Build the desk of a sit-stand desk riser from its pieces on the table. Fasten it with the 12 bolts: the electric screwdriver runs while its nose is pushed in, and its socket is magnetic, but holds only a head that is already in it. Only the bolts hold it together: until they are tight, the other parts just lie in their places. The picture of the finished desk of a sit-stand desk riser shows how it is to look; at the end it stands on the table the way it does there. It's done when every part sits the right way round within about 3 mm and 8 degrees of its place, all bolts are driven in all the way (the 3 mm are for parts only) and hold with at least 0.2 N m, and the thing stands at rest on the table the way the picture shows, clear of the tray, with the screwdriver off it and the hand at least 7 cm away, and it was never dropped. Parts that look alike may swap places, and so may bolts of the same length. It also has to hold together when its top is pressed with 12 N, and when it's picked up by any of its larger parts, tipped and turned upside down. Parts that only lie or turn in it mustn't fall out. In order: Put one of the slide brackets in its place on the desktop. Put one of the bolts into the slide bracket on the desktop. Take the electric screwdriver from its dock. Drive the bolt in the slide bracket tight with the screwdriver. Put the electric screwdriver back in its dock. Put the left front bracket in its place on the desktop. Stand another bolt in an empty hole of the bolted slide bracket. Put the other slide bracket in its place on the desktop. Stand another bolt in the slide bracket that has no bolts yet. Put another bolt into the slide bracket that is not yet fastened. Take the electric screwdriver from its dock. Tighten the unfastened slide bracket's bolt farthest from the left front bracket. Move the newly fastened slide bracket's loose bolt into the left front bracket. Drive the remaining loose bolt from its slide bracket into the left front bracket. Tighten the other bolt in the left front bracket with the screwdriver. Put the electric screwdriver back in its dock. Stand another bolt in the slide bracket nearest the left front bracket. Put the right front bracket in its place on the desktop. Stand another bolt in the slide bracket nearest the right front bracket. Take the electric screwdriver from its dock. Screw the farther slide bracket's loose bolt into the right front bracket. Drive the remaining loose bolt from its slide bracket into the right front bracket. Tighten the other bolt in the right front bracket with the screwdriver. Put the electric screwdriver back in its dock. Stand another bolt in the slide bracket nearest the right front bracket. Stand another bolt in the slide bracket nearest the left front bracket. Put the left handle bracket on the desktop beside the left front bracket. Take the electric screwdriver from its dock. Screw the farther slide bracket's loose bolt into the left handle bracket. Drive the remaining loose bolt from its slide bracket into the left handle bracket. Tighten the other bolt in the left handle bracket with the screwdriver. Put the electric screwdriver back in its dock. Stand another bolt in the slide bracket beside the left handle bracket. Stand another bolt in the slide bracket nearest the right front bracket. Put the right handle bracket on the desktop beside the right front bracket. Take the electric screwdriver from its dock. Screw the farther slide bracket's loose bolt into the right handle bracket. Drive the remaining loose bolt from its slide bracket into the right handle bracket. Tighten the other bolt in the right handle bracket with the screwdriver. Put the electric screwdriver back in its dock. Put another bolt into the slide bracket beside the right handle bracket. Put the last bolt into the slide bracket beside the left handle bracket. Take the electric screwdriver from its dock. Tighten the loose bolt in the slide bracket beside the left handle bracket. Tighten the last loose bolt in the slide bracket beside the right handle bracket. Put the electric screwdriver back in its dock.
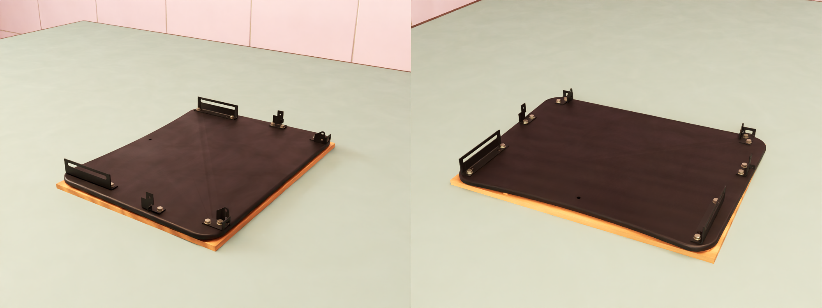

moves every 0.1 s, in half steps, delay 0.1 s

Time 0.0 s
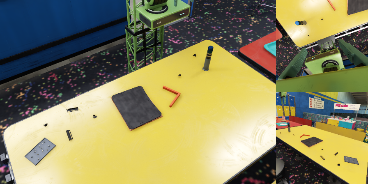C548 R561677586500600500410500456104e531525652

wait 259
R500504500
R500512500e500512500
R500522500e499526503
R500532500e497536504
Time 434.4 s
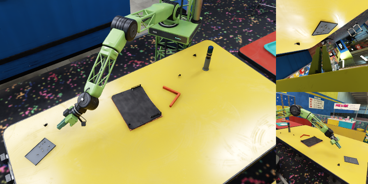C548 R376781435423555467519470406005e474689544

R537488531479522479500
R536488529479522479500
R536490529479524479500
R535490532479524479500
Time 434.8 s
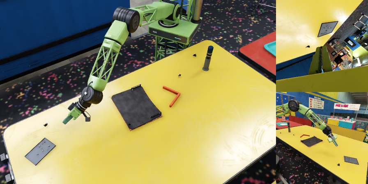C548 R384778441427562469498453412005e478678547

R535490532480524481500
R534490530480524481500
R536492529480526481500
R536492529482526480500
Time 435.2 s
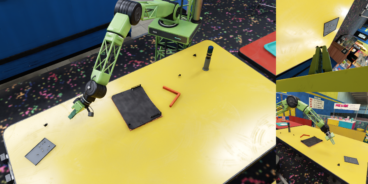C548 R392776448431567471475441423005e481668550

R538494528482526480500
R538494528481526483500
R538496528481526483500
R536494529481528483500
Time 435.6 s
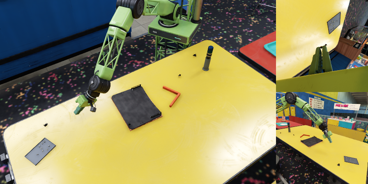C548 R400774454435572474453436439005e484660553

R534494530482528482500
R534496528483528484500
R532496529483528484500
R534498530483528484500
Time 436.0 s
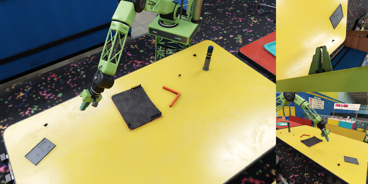C548 R408773461439576476434435461005e488653556

R536498529483530484500
R537498531483530484500
R534498530483530484500
R534496530484530485500
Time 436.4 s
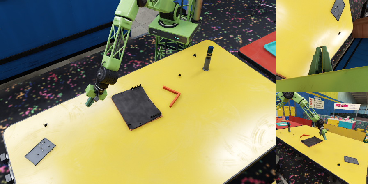C548 R416773467444580479421440485005e491647559

R537500531484530485500
R536502529484530485500
R534500530486532485500
R536500529486532485500
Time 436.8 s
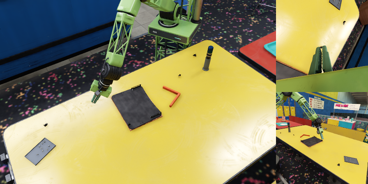C548 R424772474448583481415449511005e494641562

R536504529487532486500
R534502530487532486500
R533500531487532486500
R533502531487532486500
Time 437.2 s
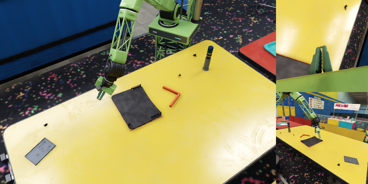C548 R431773480452586484416460537005e496637564

R534504530487532486500
R534504530489534487500
R534504530489534487500
R536508529489534487500
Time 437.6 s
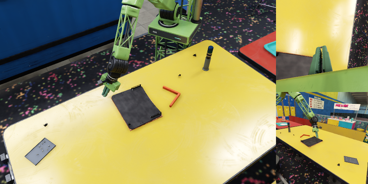C548 R439773487457589486425473560005e499633567

R536506529489534487500
R536504529490534489500
R536506529490534489500
R537508531490534489500
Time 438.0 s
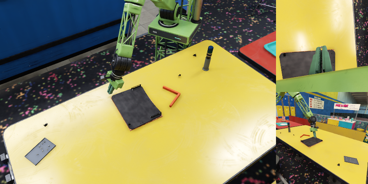C548 R447774493462592489441485579005e502629569

R535510532492534488500
R535510532492534488500
R536512529493536490500
R536512529493536490500
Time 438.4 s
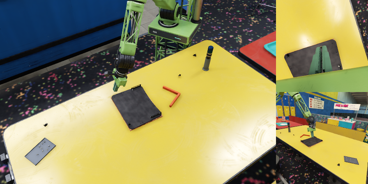C548 R455776499467594492463495593005e504627570

R534514528493536490500
R534512530494536492500
R536512529496536491500
R539514530496536491500
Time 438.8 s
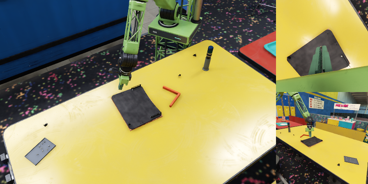C548 R462779506471596495490502599005e506625571

R539514530496536491500
R539514530497536493500
R536514529497536493500
R537516531497536493500
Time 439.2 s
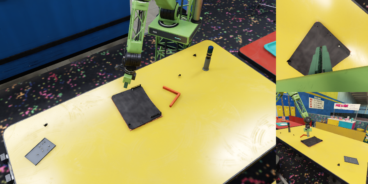C548 R471782512476597499517505598005e508624571

R535516532499536494500
R535518532499538494500
R534518530499538494500
R534518530499536494500
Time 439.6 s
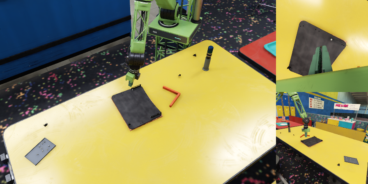C548 R479785518481598503544505590005e510623571

R536518529500536496500
R536518529500536496500
R537520531502538495500
R533522531503538496500
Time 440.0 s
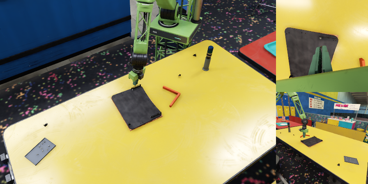C548 R487789525486599508567504574005e512624570

R531524527503534496500
R529522524503530496500
R522520518502524499500
R512522512502514499500
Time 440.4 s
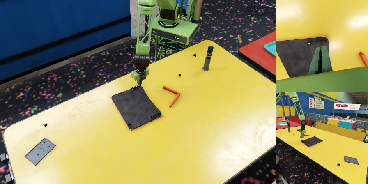C548 R493794531491599512584501554005e513626567

R505520506502508499500
hold
hold
hold
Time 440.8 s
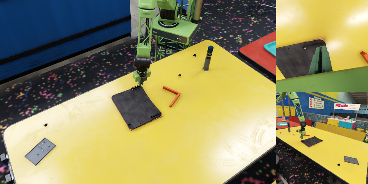C548 R495798532492599514588500548005e513628565

hold
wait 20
R500504500
R500510500
R500512500
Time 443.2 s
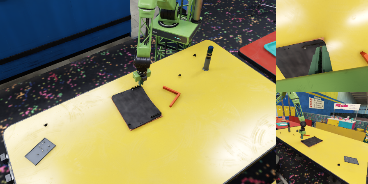C548 R495798532492599514588500548005e513628565

R500510500
R501510502
R501512502
R500512500
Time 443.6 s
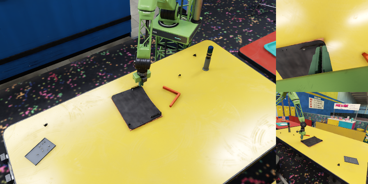C548 R495800532492599514588500548005e513630563

R500510500
R500510500
R501510502
hold
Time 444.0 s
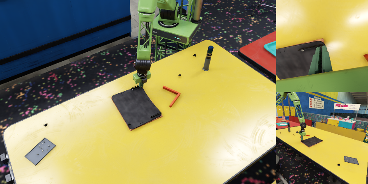C548 R495803532492599514588500548005e512632562

R500502500
R497500499
R497502499
R499502498
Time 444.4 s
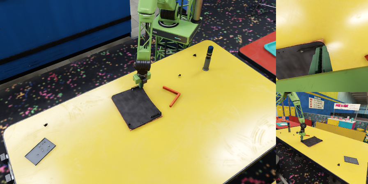C548 R495804533492599514588500548005e512633562

hold
R502500499
R503500501
R504502503
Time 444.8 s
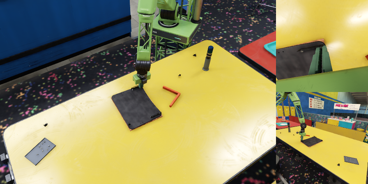C548 R495804532492599514588500548005e512633561

hold
hold
R497500499
hold
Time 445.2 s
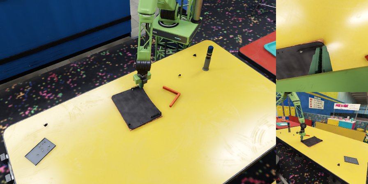C548 R495804533492599514588500548005e512633561

R499502498
hold
hold
hold
